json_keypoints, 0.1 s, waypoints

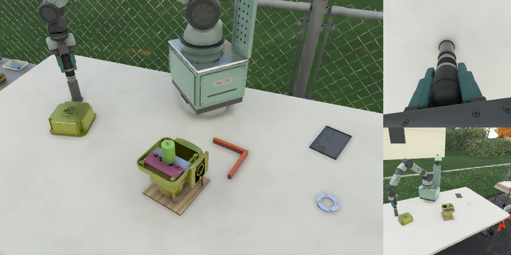R 470 -240 156, -1 0 -100, -100 0 1, 36. Camera 514 995 810, -32 -69 -65, -91 42 0
{"arm": {"points": [471.5, -240.2, 275.6, 498.1, -240.3, 155.3, 442.3, -240.1, 155.9]}}

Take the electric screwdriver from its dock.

{"arm": {"points": [470.3, -239.9, 279.6, 480.3, -240.2, 159.6, 460.1, -240.2, 159.6]}}
